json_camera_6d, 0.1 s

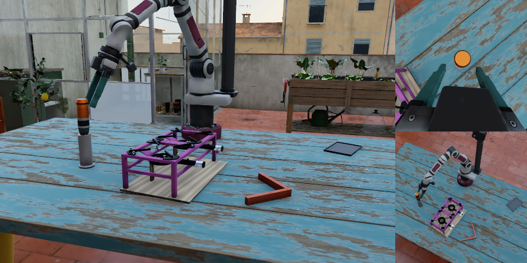R -329 -91 1025, -39 92 0, -51 -21 83, 64. Camera 364, 1 -97 -24
{"arm": {"position": [-0.329, -0.091, 1.025], "rotation": [-0.770, -0.321, -0.551, -0.507, -0.214, 0.835], "gripper": 0.064}}

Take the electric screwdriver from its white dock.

{"arm": {"position": [-0.335, -0.076, 1.024], "rotation": [-0.770, -0.324, -0.550, -0.507, -0.211, 0.835], "gripper": 0.064}}
